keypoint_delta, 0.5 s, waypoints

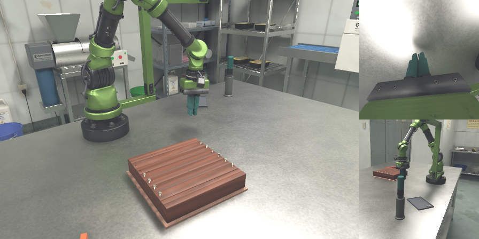R 41 362 873, -7 100 -2, -94 -8 -34, 6. Camera 432, -1 41 91, 100 2 0

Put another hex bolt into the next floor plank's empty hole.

R457490383500500496510502525
